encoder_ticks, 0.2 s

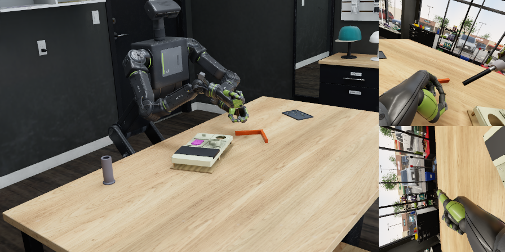R joints 45 24 -21 85 22 -43 147, 729 -219 258, 79 57 24, 56 -50 -66, 0, tips 66 95 80, 22 37 74, 5 32 70, -11 31 69, -28 42 74. L joints 55 9 -79 84 -9 -63 141, 603 -99 66, 52 -65 -55, -82 -56 -11, 0, tips 18 -39 106, 20 -51 108, 6 -44 67, -10 -41 60, -21 -40 54. Torso joints 340. Base. Camera 1712 -1724 731, -62 71 -32, 76 64 -6
2556,2324,1806,3016,2295,1563,3721,0,66,95,80,22,37,74,5,32,70,-11,31,69,-28,42,74,2678,2154,1148,3009,1944,1336,3648,0,18,-39,106,20,-51,108,6,-44,67,-10,-41,60,-21,-40,54,340,0,0,2048

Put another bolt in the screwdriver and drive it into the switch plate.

2525,2303,1803,3040,2241,1557,3754,0,64,96,80,22,39,68,5,36,64,-11,33,64,-29,43,73,2677,2150,1148,3006,1938,1328,3651,0,19,-41,105,20,-49,106,6,-44,67,-10,-42,60,-21,-40,55,339,0,0,2048
